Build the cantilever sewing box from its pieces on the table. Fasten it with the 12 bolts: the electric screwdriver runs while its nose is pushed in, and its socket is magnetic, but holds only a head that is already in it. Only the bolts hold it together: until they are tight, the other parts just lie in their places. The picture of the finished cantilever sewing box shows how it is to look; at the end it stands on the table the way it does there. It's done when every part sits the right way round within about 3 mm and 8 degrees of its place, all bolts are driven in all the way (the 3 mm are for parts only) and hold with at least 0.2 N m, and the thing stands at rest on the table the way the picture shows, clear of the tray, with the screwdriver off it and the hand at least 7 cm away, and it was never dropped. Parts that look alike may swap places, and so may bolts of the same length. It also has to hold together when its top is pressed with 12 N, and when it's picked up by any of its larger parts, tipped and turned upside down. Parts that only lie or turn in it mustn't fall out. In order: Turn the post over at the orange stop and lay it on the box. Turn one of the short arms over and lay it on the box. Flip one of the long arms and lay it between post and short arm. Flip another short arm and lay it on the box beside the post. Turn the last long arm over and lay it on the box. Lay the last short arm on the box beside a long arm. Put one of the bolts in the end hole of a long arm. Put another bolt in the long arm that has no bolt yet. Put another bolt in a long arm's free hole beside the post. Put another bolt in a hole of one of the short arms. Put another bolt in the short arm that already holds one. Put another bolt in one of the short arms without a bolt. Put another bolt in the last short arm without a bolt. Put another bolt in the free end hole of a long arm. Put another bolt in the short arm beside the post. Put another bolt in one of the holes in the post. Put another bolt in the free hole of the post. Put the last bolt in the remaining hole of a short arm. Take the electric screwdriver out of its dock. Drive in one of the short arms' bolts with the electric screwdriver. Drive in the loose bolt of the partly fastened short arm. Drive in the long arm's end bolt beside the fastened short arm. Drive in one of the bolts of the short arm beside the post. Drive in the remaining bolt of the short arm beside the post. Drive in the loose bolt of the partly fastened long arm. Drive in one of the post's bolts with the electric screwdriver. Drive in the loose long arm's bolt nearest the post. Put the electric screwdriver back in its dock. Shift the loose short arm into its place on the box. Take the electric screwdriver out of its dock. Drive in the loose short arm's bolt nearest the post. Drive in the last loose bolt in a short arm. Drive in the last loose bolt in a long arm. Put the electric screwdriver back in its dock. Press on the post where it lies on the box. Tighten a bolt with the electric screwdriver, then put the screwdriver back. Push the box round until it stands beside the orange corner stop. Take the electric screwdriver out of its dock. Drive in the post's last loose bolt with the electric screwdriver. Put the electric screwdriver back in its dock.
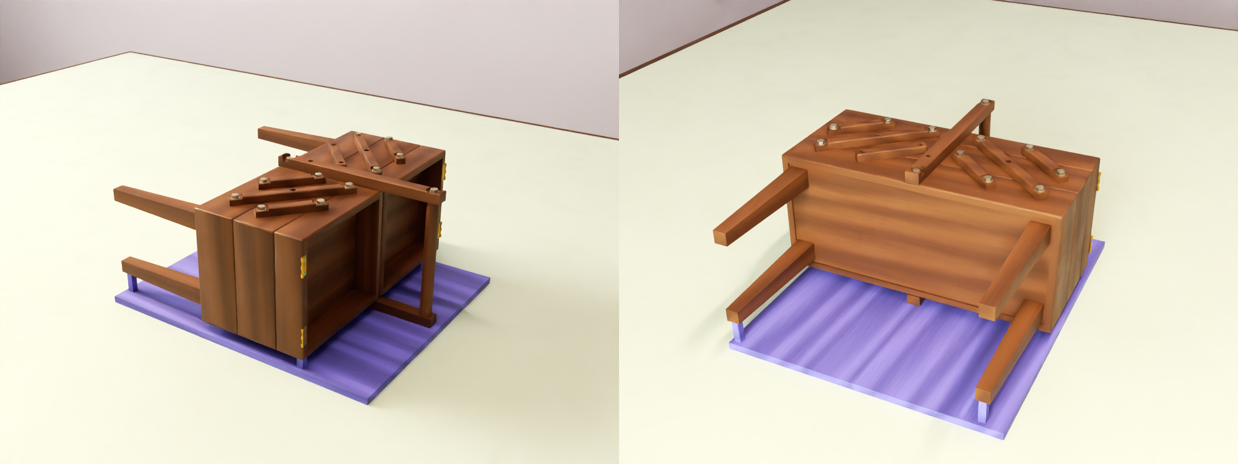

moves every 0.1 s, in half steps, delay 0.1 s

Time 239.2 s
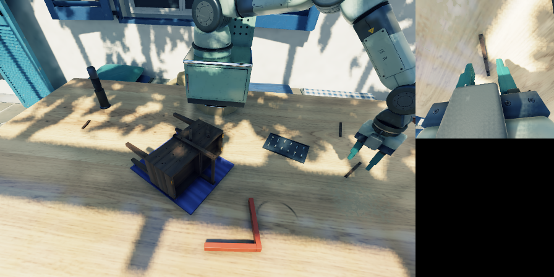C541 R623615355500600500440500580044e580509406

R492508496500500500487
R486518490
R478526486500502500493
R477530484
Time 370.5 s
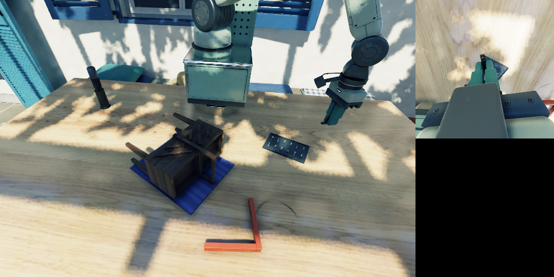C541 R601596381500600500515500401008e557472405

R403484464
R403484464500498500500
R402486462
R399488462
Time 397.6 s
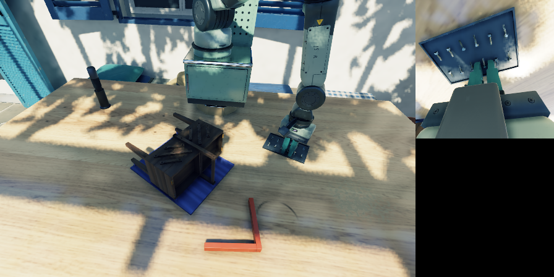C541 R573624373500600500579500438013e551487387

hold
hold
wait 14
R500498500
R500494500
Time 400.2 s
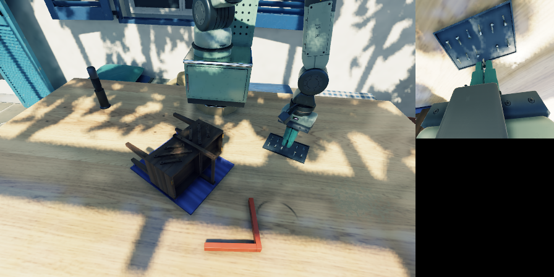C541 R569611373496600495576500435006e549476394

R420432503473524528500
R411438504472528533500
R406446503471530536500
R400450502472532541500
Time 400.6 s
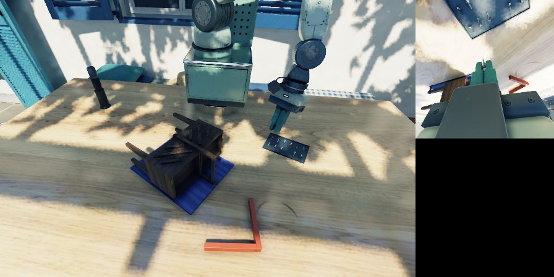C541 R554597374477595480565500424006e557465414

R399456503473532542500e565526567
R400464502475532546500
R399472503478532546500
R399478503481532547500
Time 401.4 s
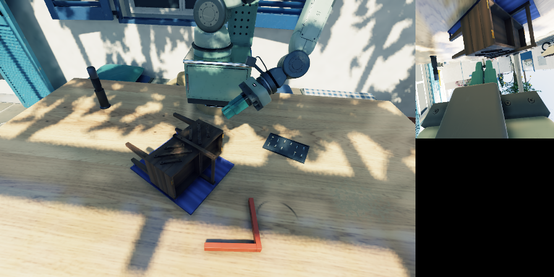C541 R512585375418553479525500403006e580485426

R420512503494524538500
R442518503496518527500e514590459
R465518502498510516500
R486512500500504507500
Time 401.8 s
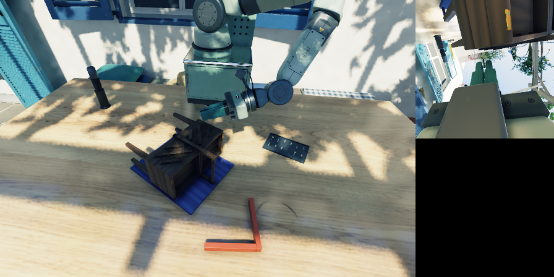C541 R496587376404528493507500400006e585505417

hold
hold
R500500500
hold
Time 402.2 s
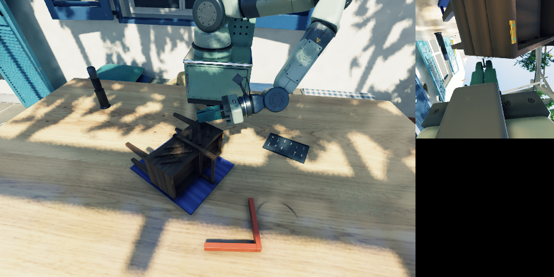C541 R494588376403525495505500400006e586509415

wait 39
R499502498
R499504498
R497506499
R498506501
R498506501
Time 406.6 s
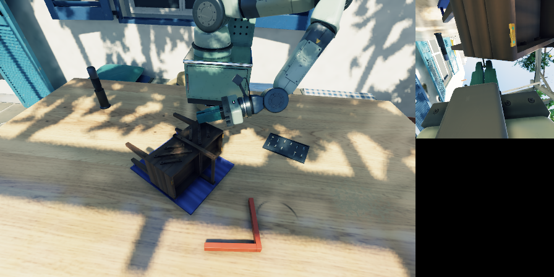C541 R494589376403525495505500400006e586510415

R500504500
R500504500
hold
R500504500
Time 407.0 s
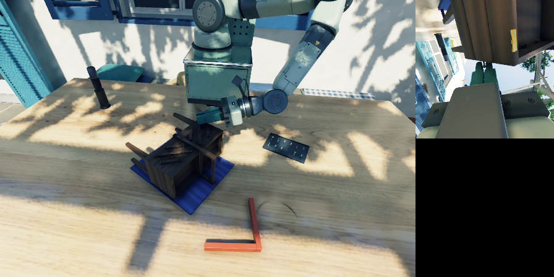C541 R493590376403525495505500400006e586511414

hold
R500502500
hold
hold
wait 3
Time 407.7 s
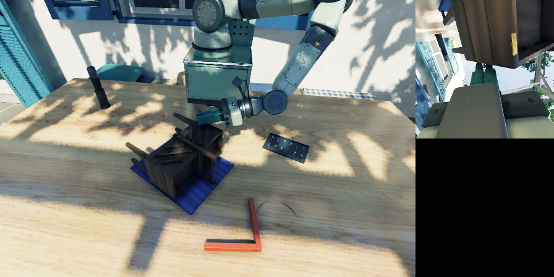C541 R493590376403525495505500400006e586511414

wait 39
R500500500500500500514
R500500500500500500504
hold
hold
hold
R500496500
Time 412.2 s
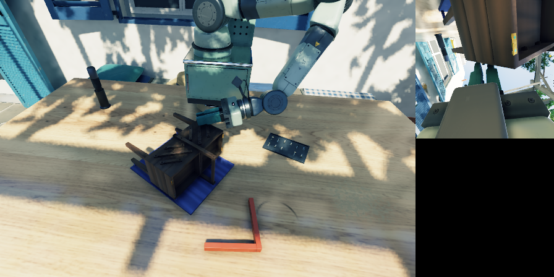C541 R493590376403525495505500400010e586511414

R500492500
R500488500
R506484501499498498500
R513484501500496493500
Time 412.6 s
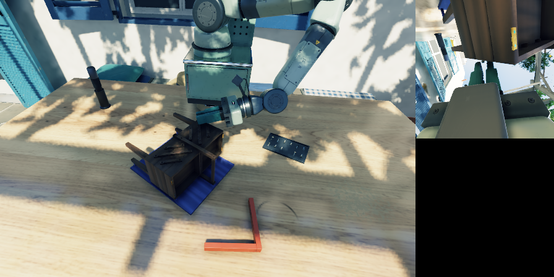C541 R493589376403525495505500400010e586510415

R531486503502490484505
R555488506502482474500
R579498509504474463500
R593512509509470456500
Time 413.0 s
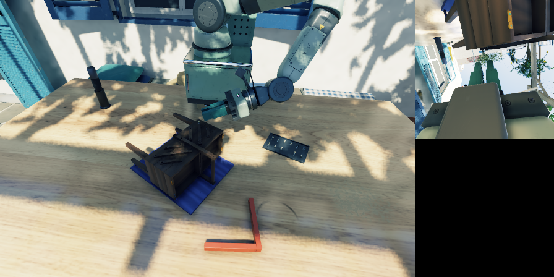C541 R500586377407535488513500401015e585499421

R600524509512468453500
R602530508515468454500
R603536510517468454504
R605542509520468455500
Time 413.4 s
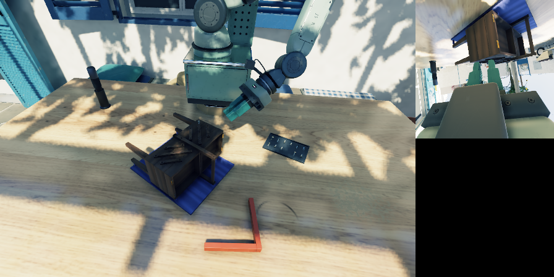C541 R520590379428564473535500406015e580481431

R602546508523468455500
R602548508526468456500
R602548508527470458504
R602552508529468461500
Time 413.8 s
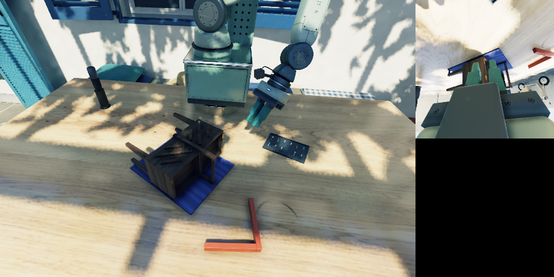C541 R541599381458586472555500417019e572473427

R598554506530468463500
R593558505533470466500
R585558505530474470500
R567556506525480476500
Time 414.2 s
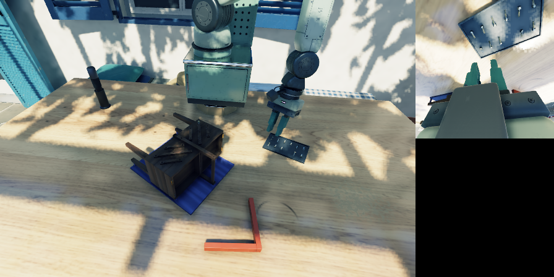C541 R562610383487598486573500431023e561473409

R547546505518486483506
R524534503510492491500
R508520502505496497500
R503510501503500498497
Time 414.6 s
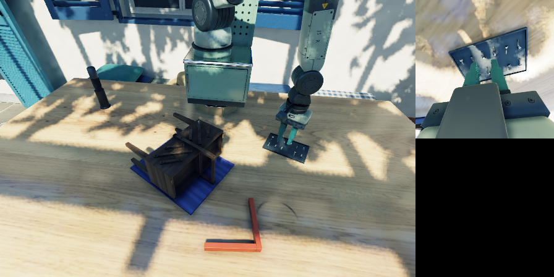C541 R572619384500600498580499440029e555481394

R500502500
R499500498500500500500
hold
R500500500
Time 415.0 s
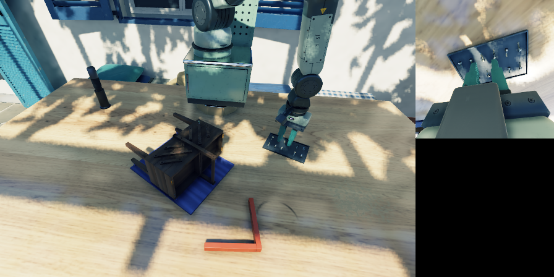C541 R573620384501600499580499440026e554482393

hold
hold
hold
hold
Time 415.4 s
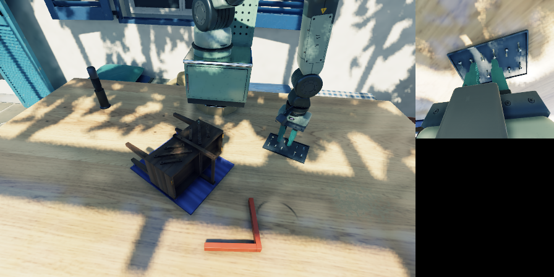C541 R573620384500600499580499440026e554482393

hold
hold
hold
hold
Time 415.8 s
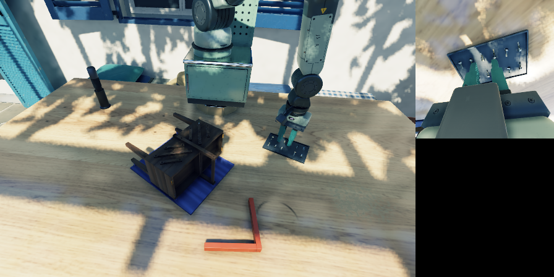C541 R573620384500600499580499440026e554482393

hold
hold
hold
hold
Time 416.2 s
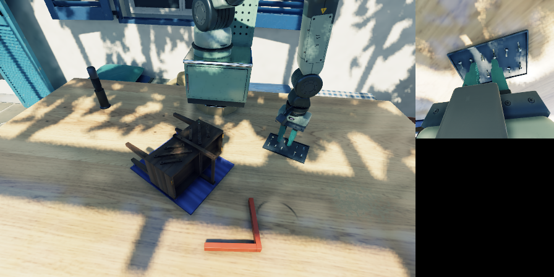C541 R573620384500600499580499440026e554482393

hold
hold
hold
hold
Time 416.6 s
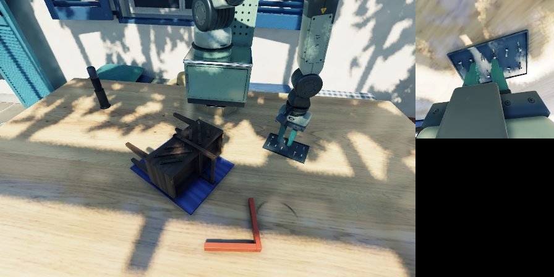C541 R573620384500600499580499440026e554482393

hold
hold
hold
hold
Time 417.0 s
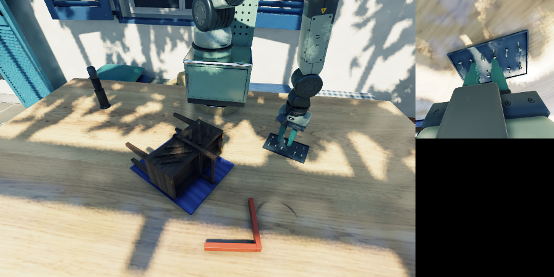C541 R573620384500600499580499440026e554482393

hold
hold
hold
hold
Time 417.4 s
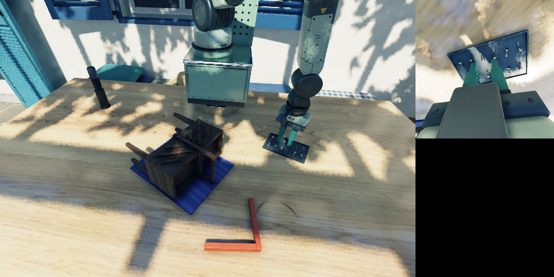C541 R573620384500600499580499440026e554482393

hold
hold
hold
hold
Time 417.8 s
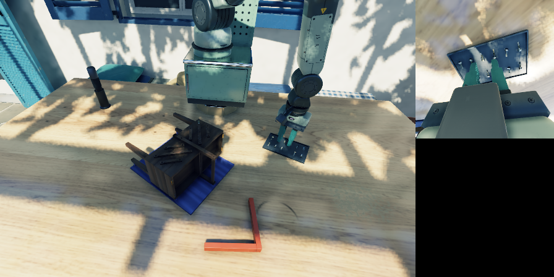C541 R573620384500600499580499440026e554482393

hold
hold
hold
hold
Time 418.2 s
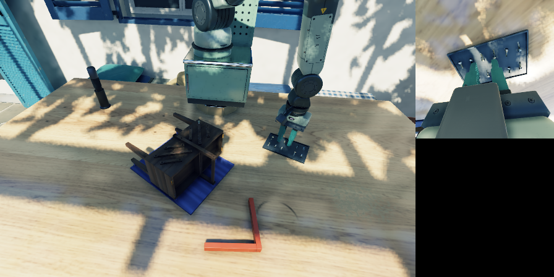C541 R573620384500600499580499440026e554482393

hold
hold
hold
hold
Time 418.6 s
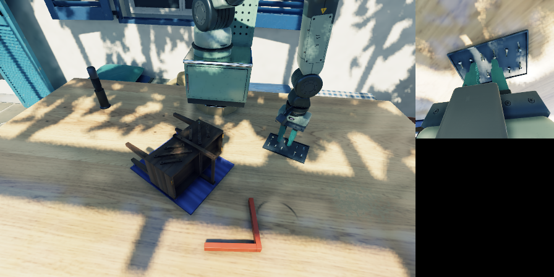C541 R573620384500600499580499440026e554482393

hold
hold
hold
hold
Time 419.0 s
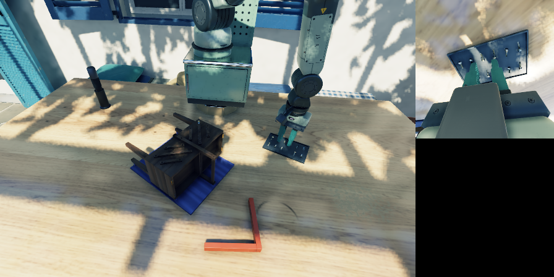C541 R573620384500600499580499440026e554482393

hold
hold
hold
hold
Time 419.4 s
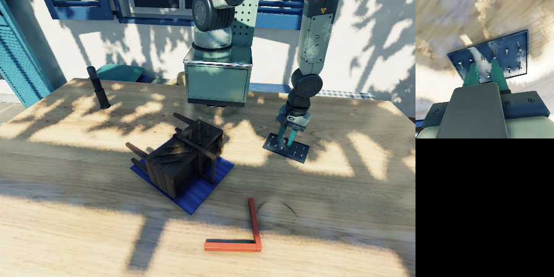C541 R573620384500600499580499440026e554482393

hold
hold
hold
hold
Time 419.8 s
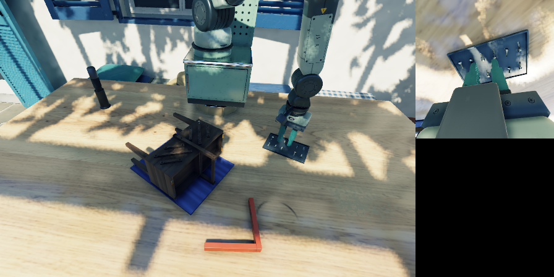C541 R573620384500600499580499440026e554482393

hold
hold
hold
hold
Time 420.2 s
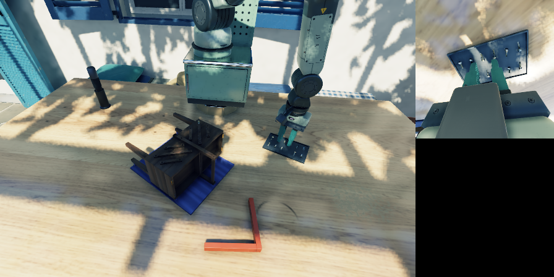C541 R573620384500600499580499440026e554482393

hold
hold
hold
hold
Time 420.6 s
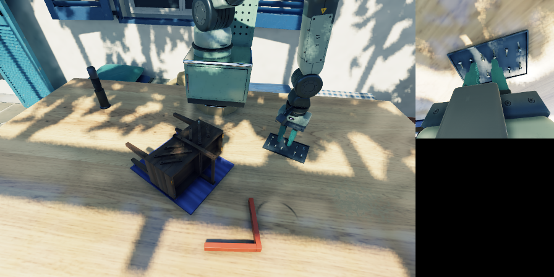C541 R573620384500600499580499440026e554482393

hold
hold
hold
hold
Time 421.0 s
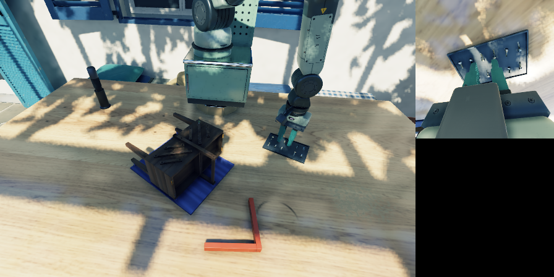C541 R573620384500600499580499440026e554482393

hold
hold
hold
hold
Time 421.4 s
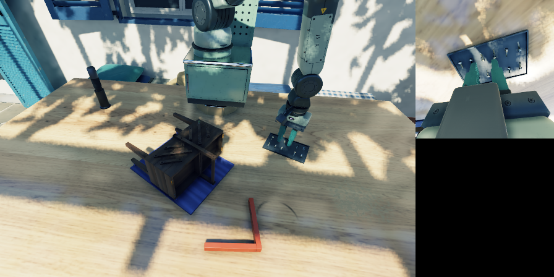C541 R573620384500600499580499440026e554482393

hold
hold
hold
hold
